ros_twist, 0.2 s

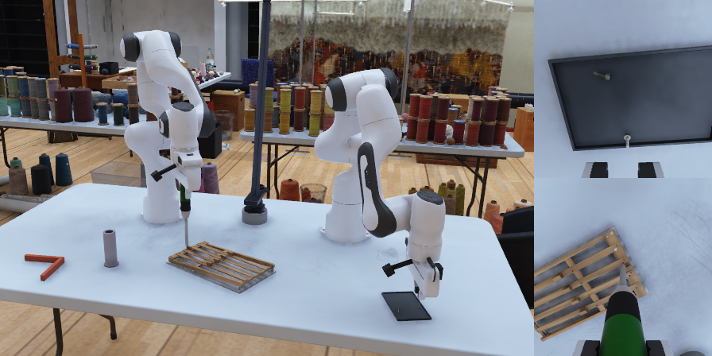R 379 -140 229, 0 0 -100, -80 -61 0, 32. L 540 601 57, 0 0 -100, -97 -23 0, 22. Camera 1976 465 808, -93 -20 -30, -21 98 2

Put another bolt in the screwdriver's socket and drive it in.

right_twist: {linear: {x: 0.004, y: 0.000, z: -0.007}, angular: {x: 0.00, y: 0.00, z: 0.00}}
right_gripper: {position: 0.000}
left_twist: {linear: {x: 0.000, y: 0.000, z: 0.000}, angular: {x: 0.00, y: 0.00, z: 0.00}}
left_gripper: {position: 0.022}
